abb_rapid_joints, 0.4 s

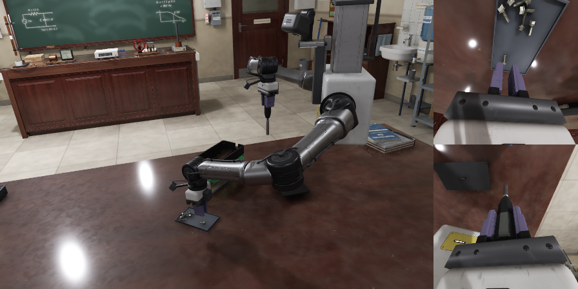R joints 99 23 -73 128 110 -100 75, 315 -38 321, 0 1 -100, 55 -83 -1, 29. L joints 72 61 -83 84 83 -83 5, 536 455 61, -4 2 -100, -31 -95 -1, 14. Torso joints 260. Base. Camera 248 1432 779, 19 -89 -41, -98 -19 -6
T_ROB_R: MoveAbsJ [99.4,22.6,-73.1,128.4,109.7,-99.7,75.2], vmax, fine, tool0;
T_ROB_R: g_MoveTo 29.0;
T_ROB_L: MoveAbsJ [71.6,61.3,-83.2,83.9,83.0,-82.5,4.9], vmax, fine, tool0;
T_ROB_L: g_MoveTo 14.2;
Set_torso [260.1];
Set_base [0.0,0.0,0.0];

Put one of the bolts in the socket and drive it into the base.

T_ROB_R: MoveAbsJ [99.4,22.6,-73.0,128.3,109.8,-99.7,75.2], vmax, fine, tool0;
T_ROB_R: g_MoveTo 0.3;
T_ROB_L: MoveAbsJ [71.6,60.9,-82.6,83.8,81.9,-80.5,2.5], vmax, fine, tool0;
